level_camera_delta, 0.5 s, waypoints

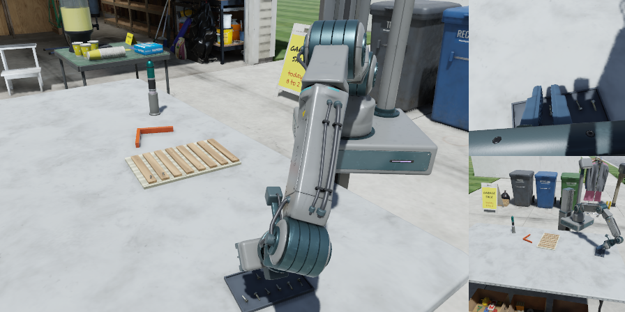R 42 495 577, -21 66 72, 96 0 28, 11. Base. Camera 556, 0 44 90, 100 0 0

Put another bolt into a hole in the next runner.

R508530486507492502500 B500500500
